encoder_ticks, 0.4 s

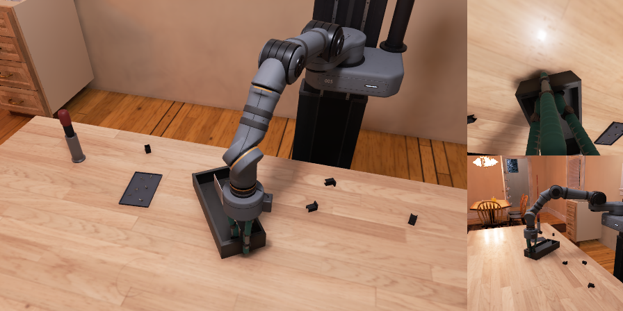R joints 24 -9 71 68 -8 45 -94, 661 -174 32, 4 3 -100, 91 -42 3, 22. Torso joints 805. Base. Camera 1293 -24 886, -74 -21 -64, -26 96 -1
2322,1943,2858,2827,1955,2557,976,22,805,0,0,2048

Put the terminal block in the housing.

2321,1944,2869,2818,1955,2555,977,17,805,0,0,2048
